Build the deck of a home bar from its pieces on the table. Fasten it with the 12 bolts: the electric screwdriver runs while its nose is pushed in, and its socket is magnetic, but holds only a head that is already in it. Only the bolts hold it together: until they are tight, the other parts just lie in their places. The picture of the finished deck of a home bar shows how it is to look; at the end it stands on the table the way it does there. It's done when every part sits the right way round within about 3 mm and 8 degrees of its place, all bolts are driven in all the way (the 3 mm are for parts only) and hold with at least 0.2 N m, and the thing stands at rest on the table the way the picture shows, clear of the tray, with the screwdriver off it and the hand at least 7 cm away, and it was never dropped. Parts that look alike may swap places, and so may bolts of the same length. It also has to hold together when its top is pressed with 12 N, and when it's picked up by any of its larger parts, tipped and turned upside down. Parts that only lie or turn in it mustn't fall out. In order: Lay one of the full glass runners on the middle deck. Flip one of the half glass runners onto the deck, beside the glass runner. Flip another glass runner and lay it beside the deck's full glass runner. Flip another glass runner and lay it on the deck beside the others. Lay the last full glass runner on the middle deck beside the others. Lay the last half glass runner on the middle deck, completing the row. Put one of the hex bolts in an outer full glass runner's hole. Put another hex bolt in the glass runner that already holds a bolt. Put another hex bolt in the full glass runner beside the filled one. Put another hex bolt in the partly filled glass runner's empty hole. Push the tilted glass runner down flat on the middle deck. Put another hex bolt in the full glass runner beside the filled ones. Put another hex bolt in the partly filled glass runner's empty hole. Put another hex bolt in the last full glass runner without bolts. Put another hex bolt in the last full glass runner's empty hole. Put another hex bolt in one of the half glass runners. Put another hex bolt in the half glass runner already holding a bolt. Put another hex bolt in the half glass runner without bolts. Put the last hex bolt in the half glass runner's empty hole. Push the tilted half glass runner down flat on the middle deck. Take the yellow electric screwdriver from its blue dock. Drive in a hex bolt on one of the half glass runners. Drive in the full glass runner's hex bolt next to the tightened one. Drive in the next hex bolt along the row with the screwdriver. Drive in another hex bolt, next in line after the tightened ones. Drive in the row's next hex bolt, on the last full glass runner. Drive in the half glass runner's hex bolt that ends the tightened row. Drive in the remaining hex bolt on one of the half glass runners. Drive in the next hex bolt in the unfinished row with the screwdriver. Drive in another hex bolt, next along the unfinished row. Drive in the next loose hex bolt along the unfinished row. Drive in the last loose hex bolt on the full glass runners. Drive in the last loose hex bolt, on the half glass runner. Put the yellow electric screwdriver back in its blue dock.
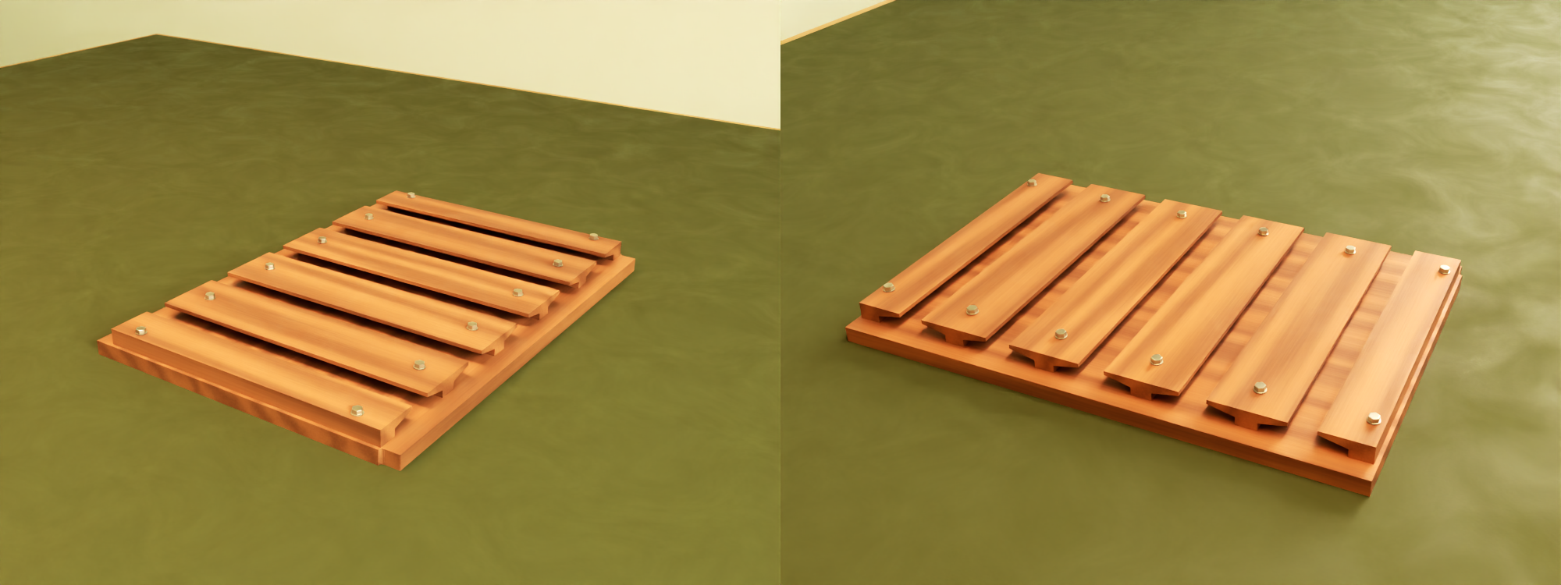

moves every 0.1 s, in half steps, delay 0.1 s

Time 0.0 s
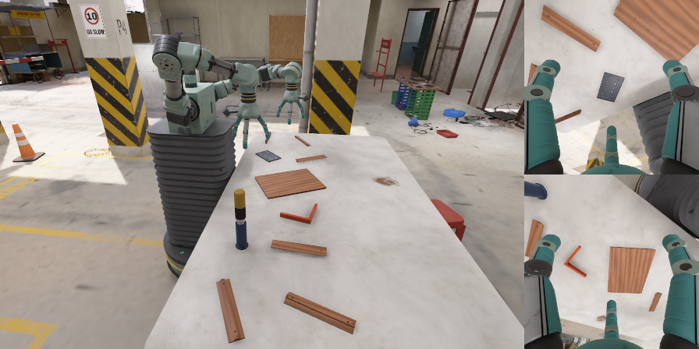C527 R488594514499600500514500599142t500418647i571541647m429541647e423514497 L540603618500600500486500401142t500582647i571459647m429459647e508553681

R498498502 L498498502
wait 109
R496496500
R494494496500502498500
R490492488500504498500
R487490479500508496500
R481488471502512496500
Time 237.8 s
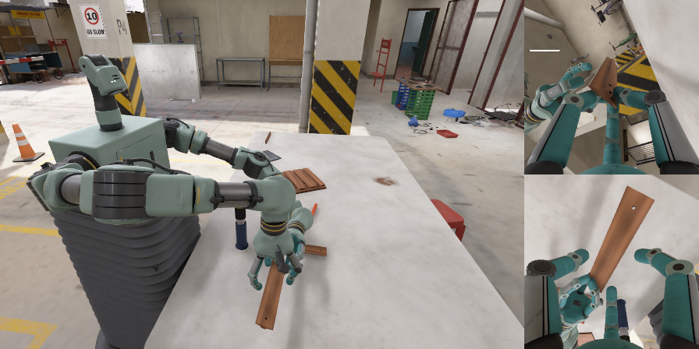C527 R508633373500600500405500531071t500456647i538522646m462522646e445555345 L516646390469500405501600500000t500510644i503495642m493498643e494615496

R488534508497488486500 Lt501486492
R488544510497484484500 Lt501486492
R490542508497486486500 Lt501486492
R492534506498490490500 Lt501486492
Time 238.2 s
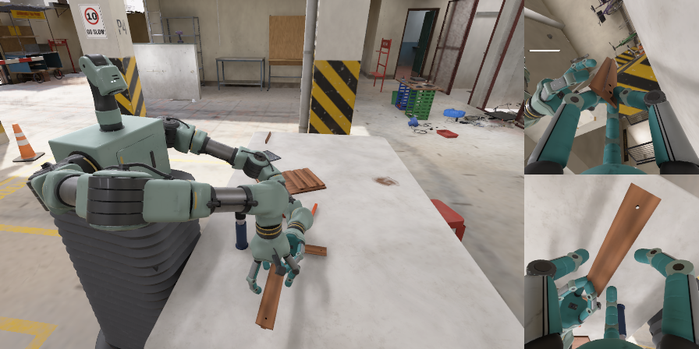C527 R507637374505600498404506527071t500456647i538522646m462522646e444556343 L516646390469500405501600500000t500510644i503495642m493498643e494615496

R496522504 Lt501486492
R498514504 Lt501486492
R498506502 Lt501486492
Lt501486492
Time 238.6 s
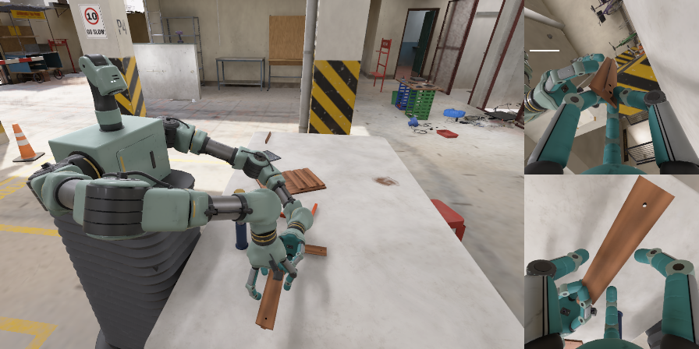C527 R507642374510600498403510523071t500456647i538522646m462522646e444559341 L516646390469500405501600500000t500510644i503495642m493498643e494615496

Lt501486492
Lt501486492
Lt501486492
Lt501486492
Lt501486492
Lt501486492
R496500500500500494500 Lt501486492
R494502500499500486500 Lt501486492
R494502502501500484500 Lt501486492
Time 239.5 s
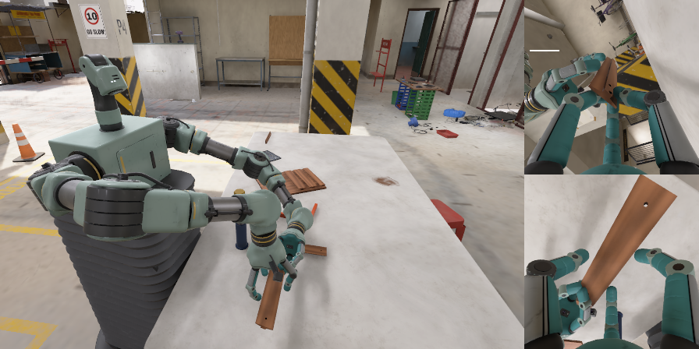C527 R507642374510599498403510523071t500456647i538522646m462522646e444559341 L516646390469500405501600500000t500510644i503495642m493498643e494615496

R494500502 Lt501486492
Lt501486492
Lt501486492
Lt501486492
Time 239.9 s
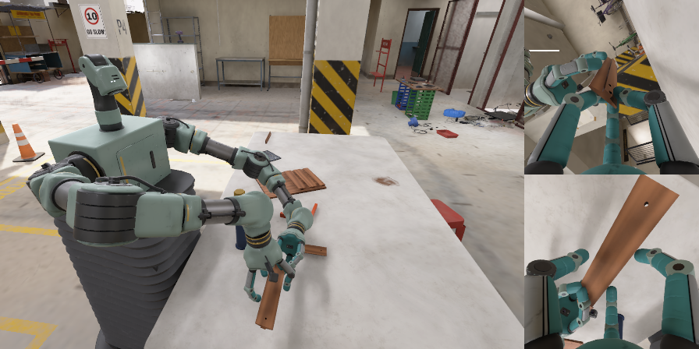C527 R506643374517599498404517523071t500456647i538522646m462522646e442559338 L516646390469500405501600500000t500510644i503495642m493498643e494615496

Lt501486492
Lt501486492
Lt501486492
R498498502498500498500 Lt501486492
R496498502496502492500 Lt501486492
R494500504497502486500 Lt501486492
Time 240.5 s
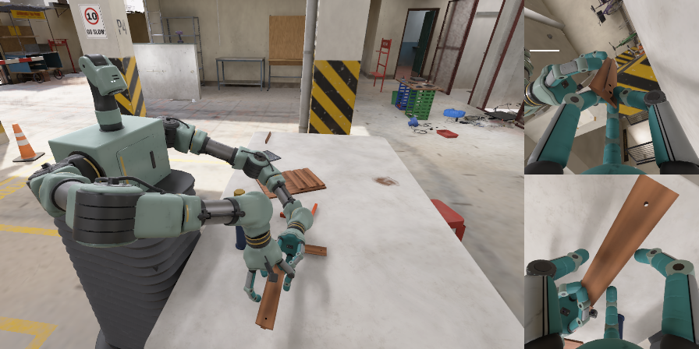C527 R506643374517598498404517523071t500456647i538522646m462522646e441559338 L516646390469500405501600500000t500510644i503495642m493498643e494615496

R494498504497500486500 Lt501486492
R496498504498500490500 Lt501486492
Lt501486492
Lt501486492
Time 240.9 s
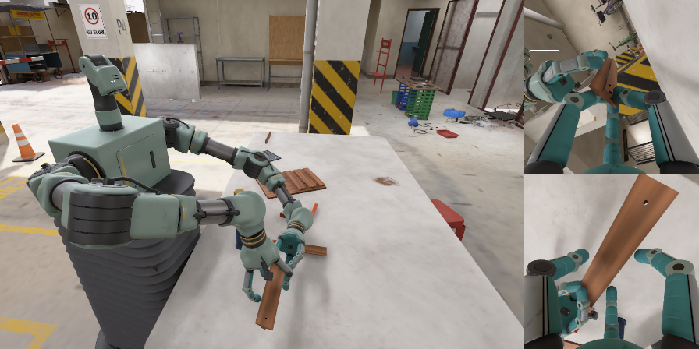C527 R506643374524597496406524523071t500456647i538522646m462522646e440559337 L516646390469500405501600500000t500510644i503495642m493498643e494615496

Lt501486492
Lt501486492
Lt501486492
Lt501486492
R496498500498500494500 Lt501486492
R494500500497500486500 Lt501486492
R492502502495500482500 Lt501486492
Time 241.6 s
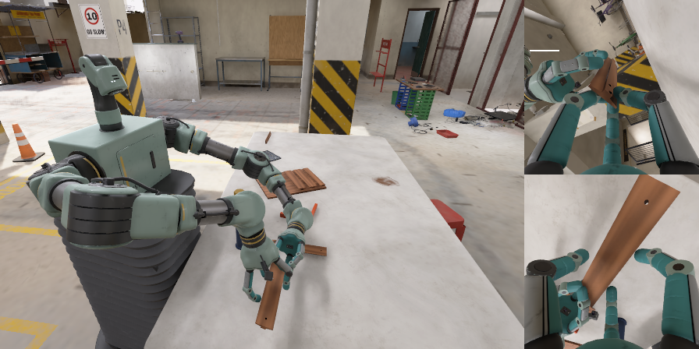C527 R506643375524597496406525523071t500456647i538522646m462522646e440559337 L516646390469500405501600500000t500510644i503495642m493498643e494615496

R492500502497500484500 Lt501486492
Lt501486492
Lt501486492
Lt501486492
